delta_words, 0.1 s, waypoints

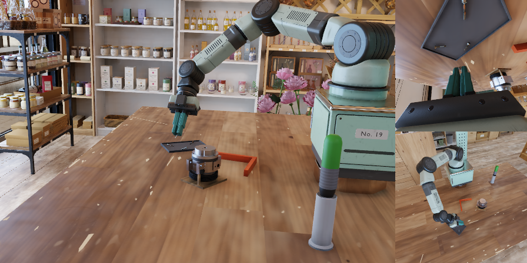R -55 363 1359, -18 79 -58, 95 0 -30, 6. Camera 430, 1 26 97, 100 -3 0

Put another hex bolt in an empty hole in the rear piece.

R right 2 up 54 near 38 tipaway 18 cw 3 tipright 6 close 1
